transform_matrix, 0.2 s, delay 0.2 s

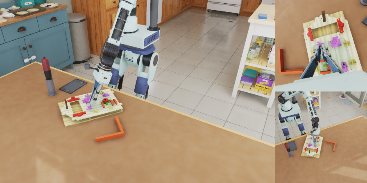R 612 177 65, 37 -21 -91, -53 -85 -3, 7. Base. Camera 1338 923 773, -71 -46 -54, -54 84 0
matrix: 0.760 -0.533 0.372 0.612 -0.493 -0.845 -0.206 0.177 0.425 -0.026 -0.905 0.065; gripper: 0.007
base: 0.000 0.000 0.000

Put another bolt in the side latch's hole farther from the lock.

matrix: 0.755 -0.533 0.383 0.610 -0.491 -0.846 -0.209 0.178 0.435 -0.031 -0.900 0.059
